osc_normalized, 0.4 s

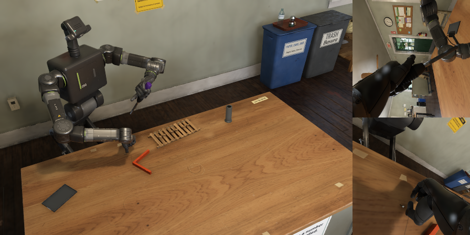R 428 -93 777, 0 0 -100, -68 74 0, 2, tips 18 34 106, 18 60 108, 7 43 74, -10 40 66, -21 39 60. L 567 -27 1128, 69 -44 -57, 28 89 -34, 0, tips 65 -96 79, 21 -29 73, 5 -27 63, -11 -25 57, -29 -45 74. Base. Camera 1502 -984 2001, -50 63 -59, 81 59 -5

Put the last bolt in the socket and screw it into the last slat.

[0.014, -0.082, -0.063, 0.000, 0.000, 0.000, 0.95, 0.000, 0.000, 0.000, 0.000, 0.000, 0.000, 0.000, 0.000, 0.000, 0.000, 0.000, 0.000, 0.000, 0.000, 0.000, 0.000, 0.000, 0.000, 0.000, 0.000, 0.000, 1.00, 0.000, 0.000, 0.000, 0.000, 0.000, 0.000, 0.000, 0.000, 0.000, 0.000, 0.000, 0.000, 0.000, 0.000, 0.000, 0.000, 0.000, 0.000]
